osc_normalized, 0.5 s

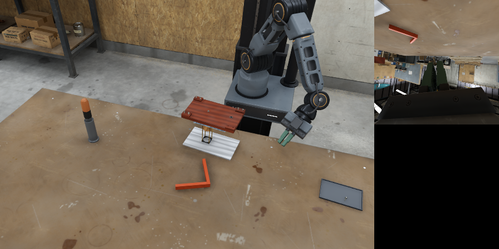R 479 177 181, 63 -43 -64, 37 90 -24, 6. Base. Camera 1387 123 979, -72 -24 -65, -32 95 0

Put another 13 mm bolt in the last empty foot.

[-0.079, -0.546, 0.212, -0.104, -0.488, -0.245, 1.00, 0.000, 0.000, 0.000]
